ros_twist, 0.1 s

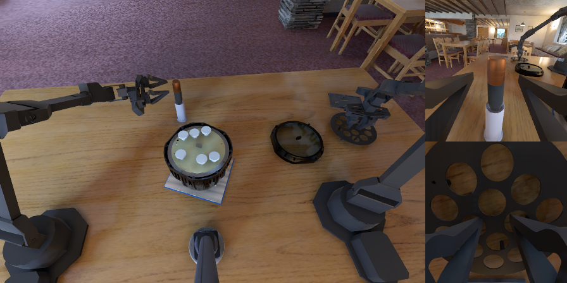R 385 -655 24, 1 0 -100, 25 97 0, 35. L 531 109 179, 14 -99 -6, -99 -14 -1, 58. Head -6 54. Camera -87 -7 659, 59 -6 -81, -10 -99 0

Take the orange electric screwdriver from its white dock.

right_twist: {linear: {x: 0.000, y: 0.000, z: 0.000}, angular: {x: 0.00, y: 0.00, z: 0.00}}
right_gripper: {position: 0.032}
left_twist: {linear: {x: 0.012, y: -0.048, z: 0.003}, angular: {x: 0.02, y: 0.06, z: 0.01}}
left_gripper: {position: 0.058}
head: {pan: 0.00, tilt: 0.00}
